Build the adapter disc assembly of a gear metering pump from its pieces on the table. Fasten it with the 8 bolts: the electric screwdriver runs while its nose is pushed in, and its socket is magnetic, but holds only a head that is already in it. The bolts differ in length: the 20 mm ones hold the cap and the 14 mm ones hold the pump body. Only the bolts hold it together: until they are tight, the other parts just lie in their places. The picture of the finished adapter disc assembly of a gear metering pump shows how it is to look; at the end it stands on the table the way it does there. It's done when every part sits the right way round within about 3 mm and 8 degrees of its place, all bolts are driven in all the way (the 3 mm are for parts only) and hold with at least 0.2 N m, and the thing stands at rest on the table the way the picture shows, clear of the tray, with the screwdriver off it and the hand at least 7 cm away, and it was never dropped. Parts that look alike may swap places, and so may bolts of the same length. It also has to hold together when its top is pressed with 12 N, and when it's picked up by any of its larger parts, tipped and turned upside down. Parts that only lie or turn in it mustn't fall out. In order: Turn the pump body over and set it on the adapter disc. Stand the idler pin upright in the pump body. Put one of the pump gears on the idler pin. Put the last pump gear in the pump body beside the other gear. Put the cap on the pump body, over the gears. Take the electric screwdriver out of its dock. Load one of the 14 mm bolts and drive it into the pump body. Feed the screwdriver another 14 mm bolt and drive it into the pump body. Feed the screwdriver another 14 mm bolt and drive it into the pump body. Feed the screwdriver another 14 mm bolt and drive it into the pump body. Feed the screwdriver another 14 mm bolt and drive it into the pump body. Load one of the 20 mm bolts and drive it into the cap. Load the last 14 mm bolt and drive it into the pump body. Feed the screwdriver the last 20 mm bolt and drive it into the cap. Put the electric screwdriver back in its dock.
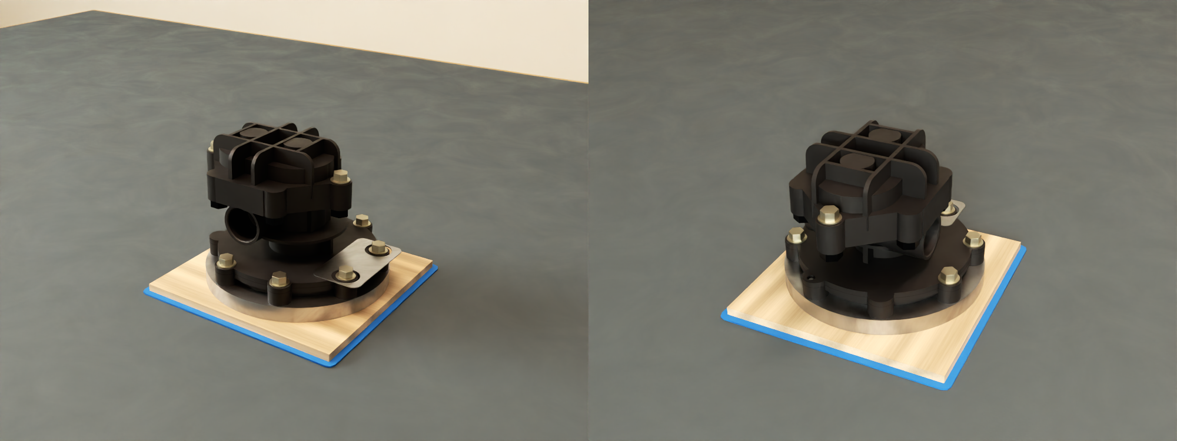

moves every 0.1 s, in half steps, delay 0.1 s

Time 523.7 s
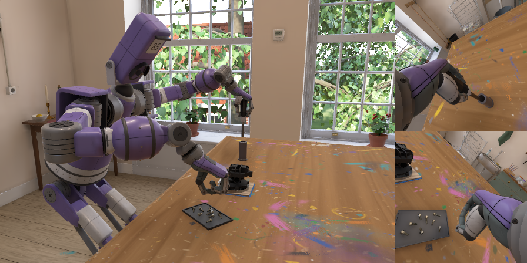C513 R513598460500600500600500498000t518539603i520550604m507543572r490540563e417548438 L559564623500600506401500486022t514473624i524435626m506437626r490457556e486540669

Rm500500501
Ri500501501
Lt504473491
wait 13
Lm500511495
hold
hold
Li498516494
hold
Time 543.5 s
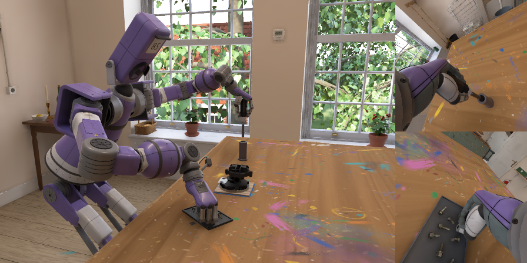C513 R508623466501600500546500411000t518540605i519555607m507543568r490541560e435562445 L559564623500600506401500486022t515473624i524436625m507437626r490457556e486540669

R500502500m500500497r500501497
Rm500500497 Lt503472490
Rm500501498r500501498
hold
Rm500501499r500501499
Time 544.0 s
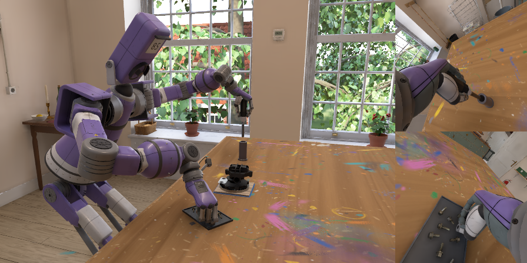C513 R508623466501600500546500411000t518540605i519554607m507544563r490542556e435562445 L559564623500600506401500486022t515473624i524436625m507437626r490457556e486540669

hold
Rr500501500
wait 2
Re466624533
hold
Ri501495497
hold
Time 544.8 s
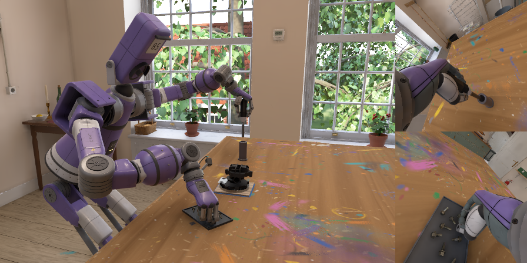C513 R508623467501600501547501412000t518540605i519554607m507545563r490543556e432575448 L559565623500600506401500486022t515473624i524436625m507437626r490457556e486540669

hold
hold
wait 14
R500500500500500500500 L499496497
R501486503503500499500 L500484487497504501500
R504472506506498496500i501494497 L497468476492506504500
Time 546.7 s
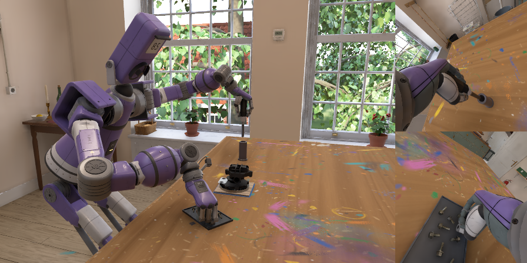C513 R508622467501600501547500412000t518540605i519554607m507545563r490543556e431577449 L559564622499600506401500486022t515473624i524436625m507437626r490457556e486540669

R509466518512494489500 L495450463490508505500
R514468534520492483500 L493440449489510507500
R518470542526490479500 L492444434484514510500e533474469
R520472542526490479500 L493456426482516511500
R521472545526490477500 L494472416479518512500t504472490
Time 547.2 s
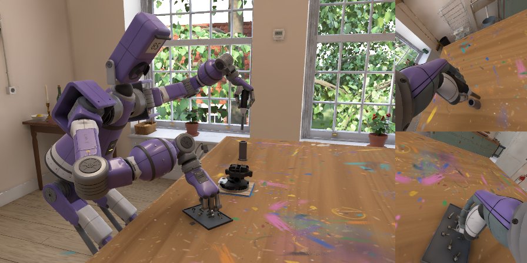C513 R512614475514598517553507416000t518540605i519554607m507545563r490543556e429576448 L558551609493600494400492497022t515473624i524436625m507437626r490457556e492536664

R519474544526490477500 L493492413477520511500
R519472546527490475500 L491500406473520510500
R519472546527490475500e485504495 L490502408474518508500
R517472544525490476500 L491502411474518508500e521502475
R518472542525492476500 L492502415474520508500
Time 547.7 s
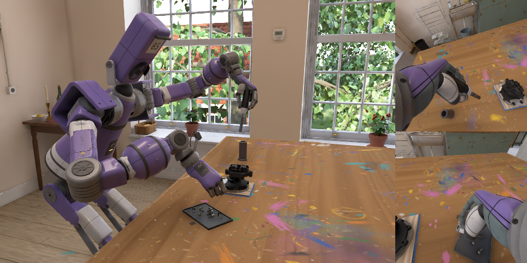C513 R518606488531585542563514424000t518540605i519554607m507545563r490543556e425577447 L554549583480595475403484518022t515473624i524436625m507437626r490457556e501535655

R521472545526492473500 L493500413472520508500
R520474547524492472500 L491502411473518506500
R520476547523492474500 L491502411471516505500
R520476547524492472500 L489502412471516505500e519514473
R519474546524494472500e495528515 L490502417473514504500
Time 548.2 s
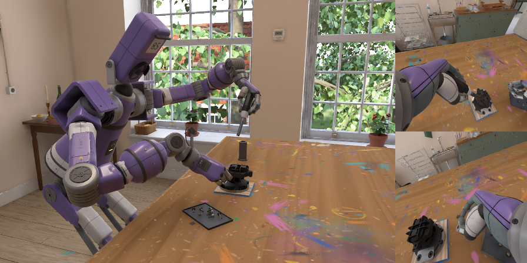C513 R524597502545564562572514432000t518540605i519554607m507545563r490543556e422582449 L552550558468584457409485539022t515473624i524436625m507437626r490457556e507538647

R519472546524494472500t501504499 L490502427476512503500
R520472547522494471500 L490510448485508501500
R520478549522496471500 L489522469494504500500
R520476547522498471500i501494496 L494512487
R520476549523496470500
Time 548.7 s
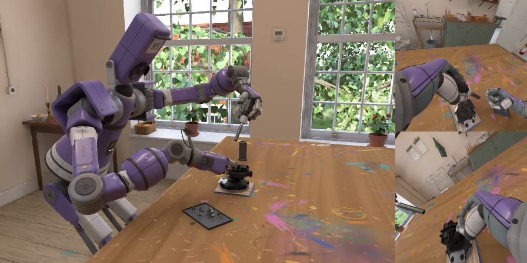C513 R530589515555536575579507439000t518540606i519554608m507545563r490543556e422591455 L548552543462577449413489548022t514473624i524436625m507437626r490457556e510541641

R520478547522498471500
R519478540521498475500 L499500502
R514476528514498482500
R509476518508500490500e513510517 Lm499512495
R504484508 L500498500
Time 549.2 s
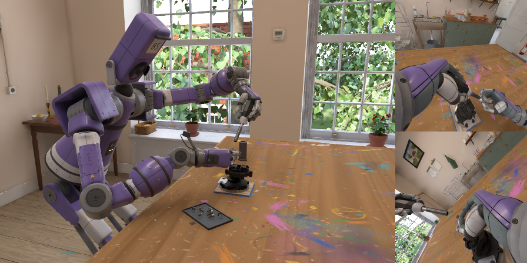C513 R535582525558511580581500441000t518540606i519554607m507545563r490543556e425603468 L548553543463577448413490548022t514473624i524436625m507437626r490457556e510541641

hold
Lt505471490
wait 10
Ri501494495
hold
Rt500504499
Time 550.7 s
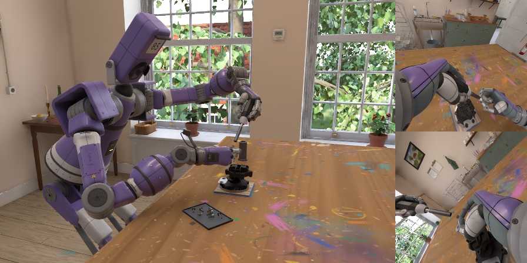C513 R535580526559510580581500441000t518540606i519554607m507545563r490543556e426603468 L548553543463577448413490548022t514473624i524436625m506437626r490457556e510541641

hold
hold
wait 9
L498500499
L493510496
L490518491503500499500
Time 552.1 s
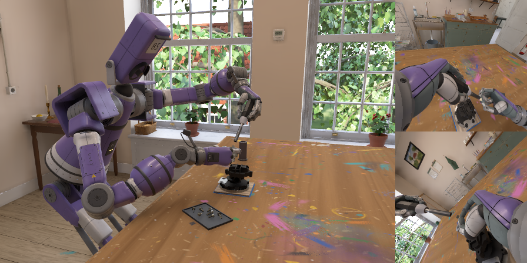C513 R535580526559510580581500441000t518540606i519554607m507545563r490543556e426603468 L548553543463577448413490548022t514473624i524436625m506437626r490457556e510541641

L490516491
L494508494
L497502497
L497500497
L496500494
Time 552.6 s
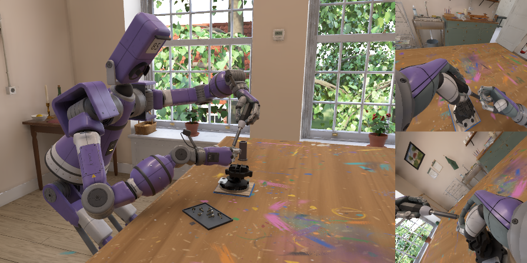C513 R535580526559510580581500441000t518540606i519554607m507545563r490543556e426603468 L546556541463578449413490547022t514473624i524436625m506437626r490457556e510542641

Rt500503499 L496498494501500498500
L496494492503500497500
L493490489508500494500i497517494
L489486484516500489500
L483482480523502482500
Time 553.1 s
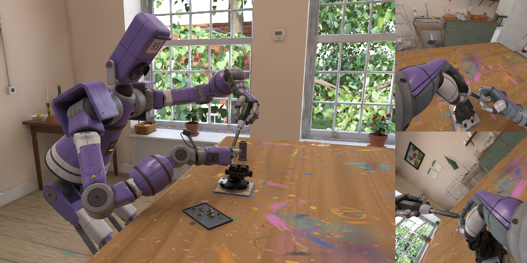C513 R535580526559510580581500441000t517539606i519554607m507545563r490543556e426603468 L545555540465580451412490547022t514473624i524436625m506437626r490457556e511541640

L482482477521508480500
L483486480518514478500
L490492486507522479500t505471489
Rt501505498 L496496492497530482500
L499498497492534485500
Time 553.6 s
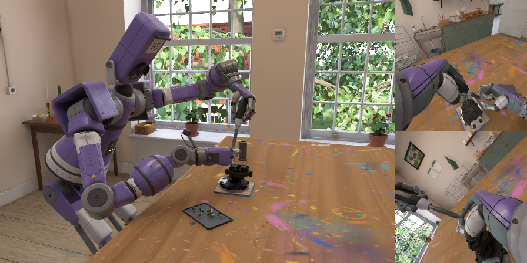C513 R535580526559510580581500441000t517539607i519554607m507545563r490543556e426603468 L542552535478592467416499555022t515473624i523436625m506437626r490457556e514535633

L499498497492536485500
Rt501506496i500497500 L499498497492536485500
Rt501506496 L499496497490534486500
Ri500497500 L498498499490534486500
L498498499492534487500t505471490
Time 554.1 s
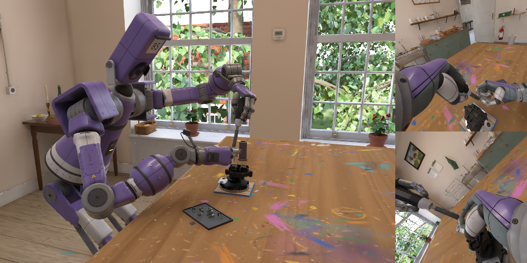C513 R535580526559510580581500441000t518540606i519552606m507545563r490543556e426603468 L542552534480593468440514578022t515473624i523435625m506437626r490457556e514540634

L499496497492534487500e502510494
L499496497492536487500
L499496497492536487500
R500500500 L500498500499496502500t504471490
hold
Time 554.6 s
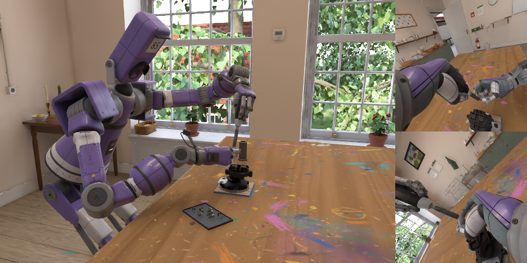C513 R535580526559510580581500441000t518541605i519552606m507545563r490543556e426603468 L542551534482593467471527592022t515473624i523436625m506437626r490457556e514544632

hold
hold
hold
hold
R498504499 Lt504472490
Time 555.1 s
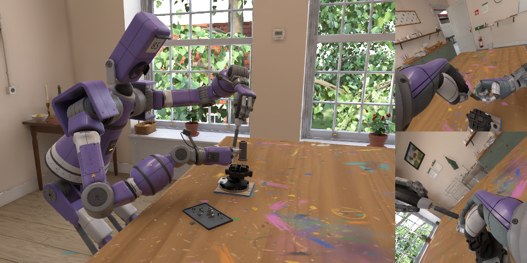C513 R535580525559510580581500441000t518541605i519552606m507545563r490543556e426602468 L542551534481593467463525590022t514473624i523436625m506437626r490457556e514544633

R494516492 Li498516495
R490526486
R490528486
R491524489 Lm500511495
R496512494 Lt504473491
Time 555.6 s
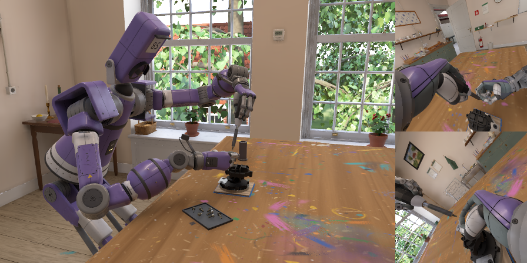C513 R533585523559510580581500441000t518541605i519552606m507545563r490543556e422603468 L542551534481592467463525589022t514473624i524436625m506437626r490457556e514544633

Lt504474491m500510495
hold
Li497515495
Lm500510496
hold
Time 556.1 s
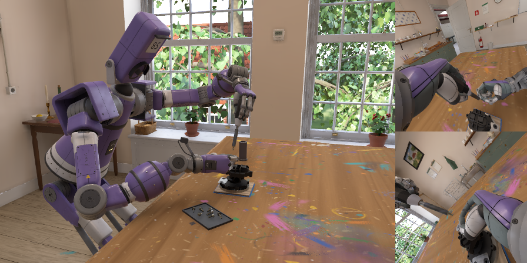C513 R533586523559510580581500441000t518541605i519552606m507545563r490543556e420603468 L542551534481592467463525589022t514473624i524436625m506437625r490457556e514544633

Lt505473491
hold
hold
Lt504473491
hold
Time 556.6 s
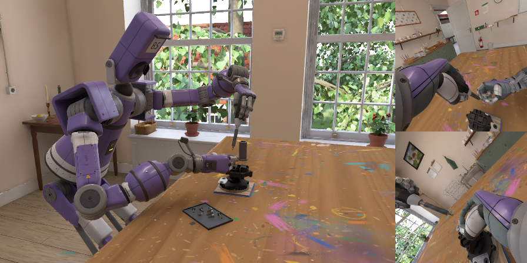C513 R533586523559510580581500441000t518541605i519552606m507545563r490543556e420603468 L542551534481592467463525589022t515473624i523436626m507437626r490457556e514544633

hold
hold
hold
Lt503474491
hold
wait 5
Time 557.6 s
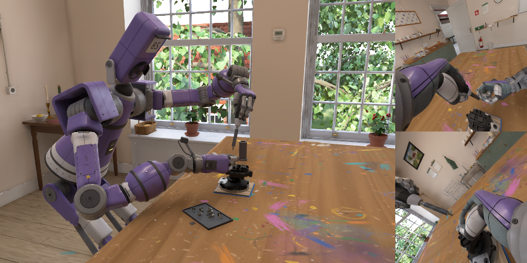C513 R533586523559510580581500441000t518541605i519552606m507545563r490543556e420603468 L542551534481592467463525589022t515473624i523436626m507437626r490457556e514544633

hold
hold
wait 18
R498500499497500501500t501509495i501493496m500500501r500499501 L497498501501502498500
R496498492492500506500t503516490i503487491m500500502 L492498499502506492500
R494496485486500510500t503518488i503485490m500500501 L482498496504510487500t503474491
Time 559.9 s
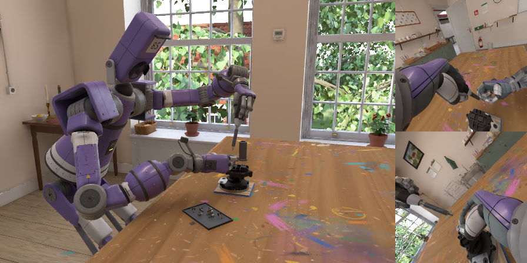C513 R533586522559512580581500441000t518541605i519551606m507545563r490543556e420603467 L541551534482593467464525590022t515473624i523436626m507437626r490457556e514544633

R490494480480500515500t504521484i504482486 L472496495507514479500
R487494477473500518500t504521485 L467496498508518475500
R485494474469498517500t502514491i502488492m500500503r500499502e513436447 L463498496508520475500
R485496474468496515500t501502498i500499499m499500506r500498506 L461500496510522476500
R486496472466494514500t500495501i499505501m499501507r500498507 L461500496511522474500
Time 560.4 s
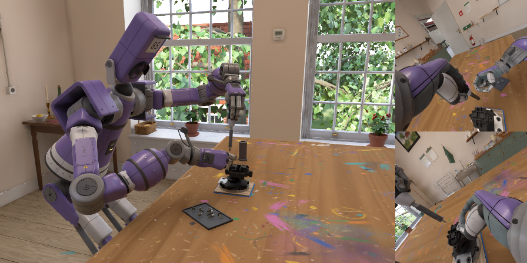C513 R530586516555538575581498441000t518542606i520552607m507544565r490542558e423592456 L534551533497597475484524596022t514473624i523436626m507437626r490457556e514542633

R486496472465490512500m500500506r500499507 L461498496513522475500
R487496475466488508500t500496501i499505502m500500503 L463498496513522475500
R489494477467488504500t500497500m500500502 L463500496514522475500
R488496479467486504500t500498500i500502500m500500502 L463500496514522477500
R490496480467484504500 L464500494514522477500e503476484
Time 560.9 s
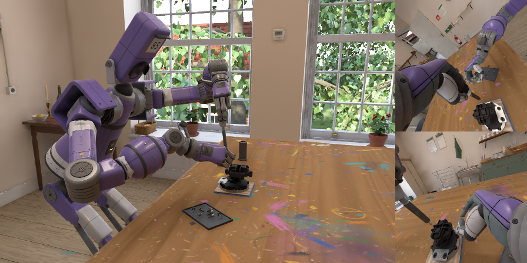C513 R526586509545564563586487451000t518537606i518557608m506545572r490540566e424578448 L524551533517597485509513599022t514473624i523436626m507437626r490457556e515539630

R490496480468482502500t500499500m500499501 L464500494516520478500
R490496480468480500500t500499500m500499501 L464512494517520480500
R490496480470480503500 L470544496514518482500
R491494482472480503500 L476572496513514485500
R492496485472478503500 L482586496510510489500
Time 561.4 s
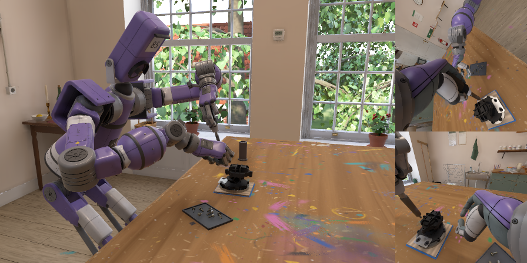C513 R522586503534581548593477473001t518535606i519558608m506544575r490540566e423568443 L516558532534594494527496596022t514473624i523436626m507437626r490457556e516535626

R491498482473478504500t500499500i499501500 L485588495509510490500
R491500482473476506500 L484584497509510492500e501528496
R490498484473476506500 L486568498506506494500
R490498484475476506500 L496552501503504497500
R491498482475476506500 L502536501
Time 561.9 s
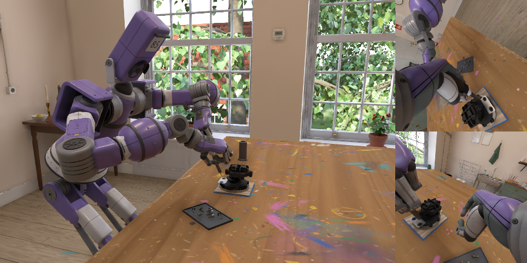C513 R519586498521593531597478500002t517535606i518559608m506544575r490540566e424560441 L512580531541591499534486593022t514473624i523436626m507437626r490457556e517544624

R493498483475474506500 L504514501501500498500
R491498482476474509500 L502504501
R491498482478472510500 L500498500
R490500480480472508500
R489502477481470506500
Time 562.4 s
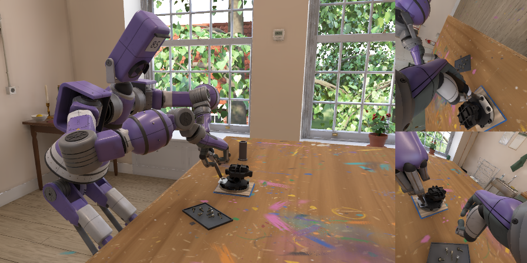C513 R517586492509599513595488528002t517534606i518559608m506544575r490540566e426556441 L513583531542591499534485593022t514473624i523436626m507437626r490457556e516546625

R487508477483468507500
R485522474487468508500
R485540474490466505500 Lt504474492
R485566474492466504500
R485582474495466503500e490522499
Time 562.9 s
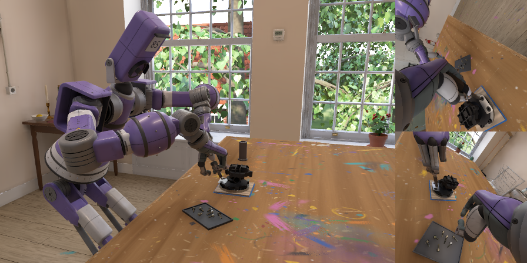C513 R513593485501600502583498556002t517534606i518559608m506544575r490540566e426555441 L513583531542591499534485593022t514473624i523435626m507437626r490457556e516546625

R487584477498468499500
R490574478499474497500 Lt503475492
R491560482500480500500
R493542489500486500500 Lm499510496
R497518495 Li499515495
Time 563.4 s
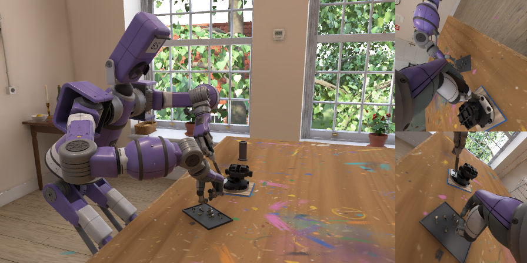C513 R510612479501600501566499575002t517534606i518559608m506544575r490540566e424562441 L513583531542591499534485593022t515473625i523435626m507437626r490457556e517547625

R498506499500498500500
Li498515495
Lt503476492
Lm500509496
hold
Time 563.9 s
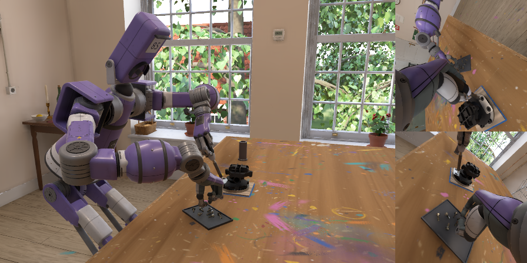C513 R509614479501600501565499576002t517534606i518559608m506544575r490540566e424563442 L513583531542591499534485593022t514473624i524435626m506437626r490457556e517547625

Lt504475492m500510496
hold
hold
Lt503475491
hold
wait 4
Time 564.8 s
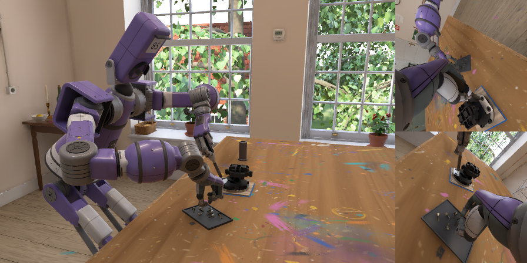C513 R509614479501600501565499576002t517534606i518559608m506544575r490540566e424563442 L513583531542591499534485593022t515473624i524435626m506437626r490457556e517547625

Li498516494
hold
hold
Lt503474491
hold
hold
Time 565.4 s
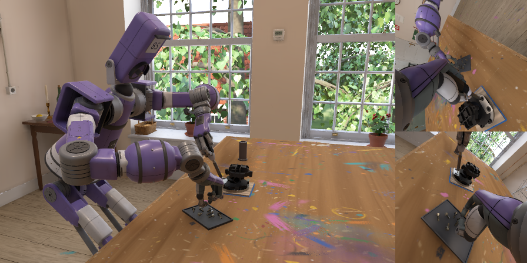C513 R509614479501600501565499576002t517534606i518559608m506544575r490540566e424563442 L513583531542591499534485593022t515473624i525436625m506437626r490457556e517547625

hold
hold
hold
hold
hold
Lt504474491
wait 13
Lt505474491
Li497516494
hold
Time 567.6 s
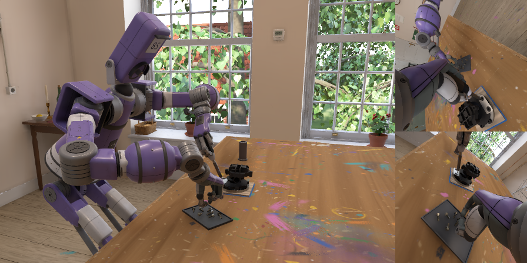C513 R509614479501600501565499576002t517534606i518559608m506544575r490540566e424563442 L513583531542591499534485593022t515473624i525436625m506437626r490457556e517547625

hold
Lt503473491i497517494
hold
hold
hold
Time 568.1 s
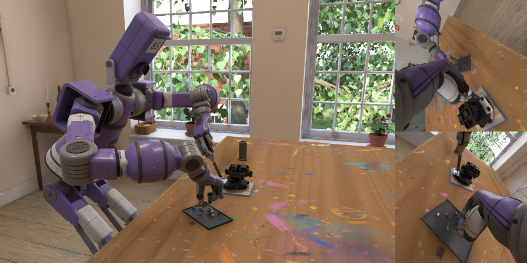C513 R509614479501600501565499576002t517534606i518559608m506544575r490540566e424563442 L513583531542591499534485593022t515473624i524435625m506437626r490457556e517547625

Lt503474491
hold
hold
hold
hold
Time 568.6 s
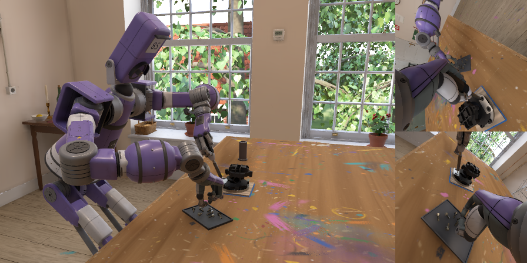C513 R509614479501600501565499576002t517534606i518559608m506544575r490540566e424563442 L513583531542591499534485593022t515473624i525436625m506437626r490457556e517547625

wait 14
Lm500509496
hold
hold
hold
hold
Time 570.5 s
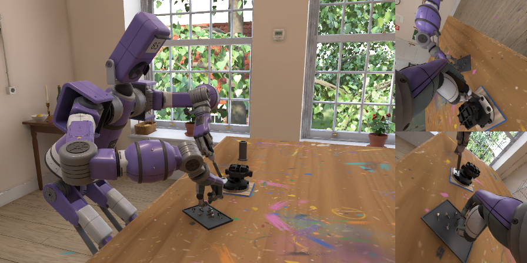C513 R509614479501600501565499576002t517534606i518559608m506544575r490540566e424563442 L513583531542591499534485593022t515473624i525436625m507437626r490457556e517547625

hold
R494506506500504500500 L502502501499500502500
R487516515500512500500t500501500 L504504501500498506500t504474491
R482522517500516500500 L502506501
R482522517500518500500 L500506500
R487520513500514500500 L500506500
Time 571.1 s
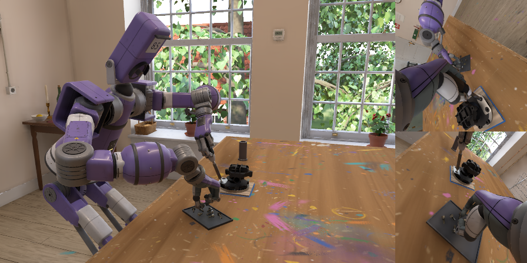C513 R506617482501600500572499570001t517535606i518559608m506544575r490540566e421563441 L514585531539592499534486593022t515473624i525436625m507437626r490457556e516548625

R494518506 L500504500
R497516501 L500504500
R500516500 L498502499e500494500
R499510502 L496502501
R497506503 L494502500
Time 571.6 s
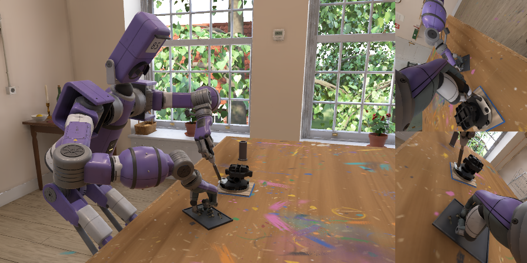C513 R505622483500600501575499567001t518535606i518559608m506544575r490540566e419565441 L513586531540592499534486593022t515473624i525436625m507437626r490457556e516548625

R497502503
R497500503 L496500499501502503500
L510496501500500513500
L528490503498500527500
L541488503497500535500
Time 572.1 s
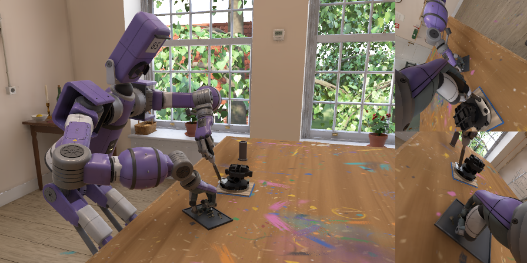C513 R505622484501600500575499567001t518535606i518559608m506544575r490540566e419565441 L514585531534594499535488593022t514473624i525436625m507437626r490457556e516548625

L546490502496500537500t505474491
L543494504498500533500
L540496505497500528500
L528500503498500520500
L516500501501498511500
